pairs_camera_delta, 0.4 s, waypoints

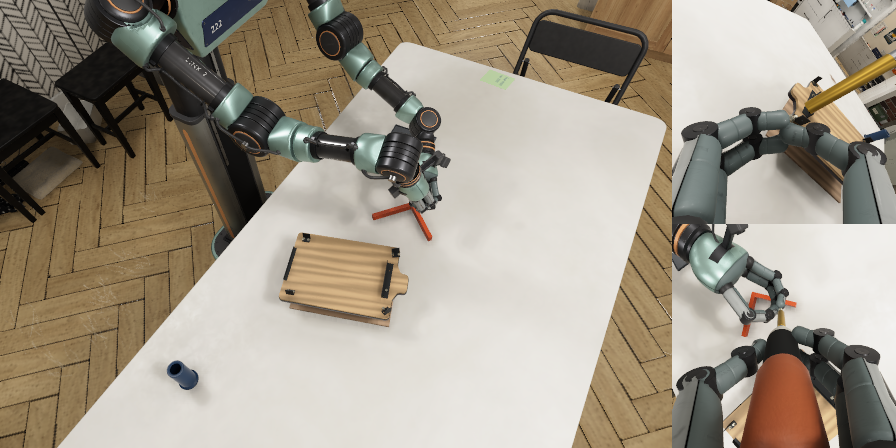R 181 -62 1006, 29 24 93, 59 72 -37, 18, tips 0 -22 145, 12 15 146, -12 12 146. L 217 -34 1135, -8 98 -16, -81 -15 -57, 0, tips 0 5 129, 12 -4 131, -12 -3 130. Base. Camera 1088, -5 -56 -83

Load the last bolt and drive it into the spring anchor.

R: position x=+3 y=+0 z=+7 grip=-15 thumb thumb_x=+0 thumb_y=+31 thumb_z=-15 index index_x=+0 index_y=-26 index_z=-14 middle middle_x=+0 middle_y=-25 middle_z=-13 | L: position x=+0 y=+0 z=+0 thumb thumb_x=+0 thumb_y=-2 thumb_z=-2 index index_x=+0 index_y=+3 index_z=-1 middle middle_x=+0 middle_y=+2 middle_z=-1 | base forward=+0 left=+0 turn_left=+0.0
